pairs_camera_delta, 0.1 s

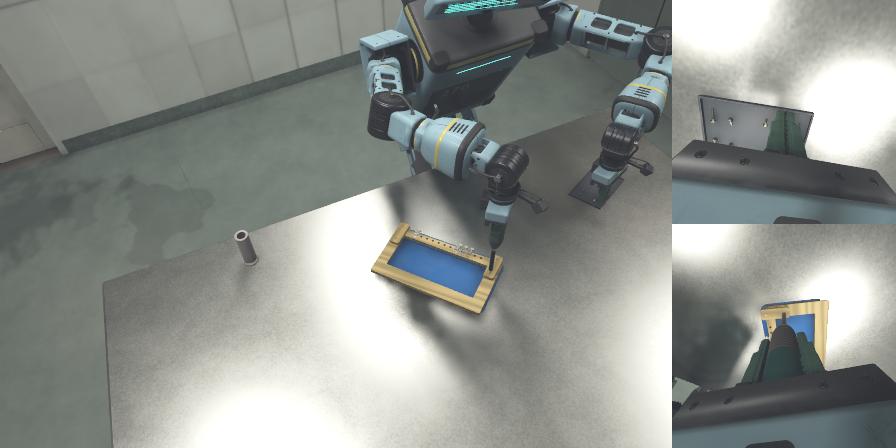R 381 17 1254, 13 66 74, -40 72 -57, 36. L 768 -81 1523, 15 68 72, -73 57 -38, 2. Base. Camera 1197, -12 -65 -75

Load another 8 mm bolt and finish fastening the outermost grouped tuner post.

R: position x=+1 y=+3 z=+4 rotation rx=-0.1 ry=+0.4 rz=-0.3 grip=-36 | L: position x=+0 y=+1 z=+1 rotation rx=-0.2 ry=+0.0 rz=+0.0 grip=-2 | base forward=+0 left=+0 turn_left=+0.0
